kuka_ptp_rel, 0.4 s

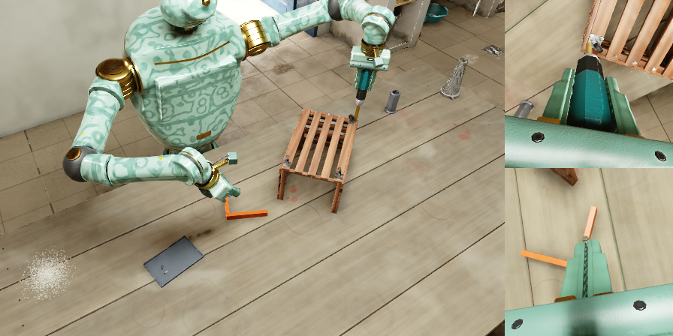R joints 90 41 -73 98 -101 83 -62, 539 -89 169, 0 59 -81, 100 0 0, 2. L joints 150 70 -119 98 -120 129 -66, 466 431 297, 1 0 -100, -71 -70 -1, 29. Torso joints 226. Base. Camera 1195 -448 1038, -59 37 -72, 53 85 1

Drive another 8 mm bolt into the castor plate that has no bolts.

R: GRIP(0.0)
L: GRIP(0.1)
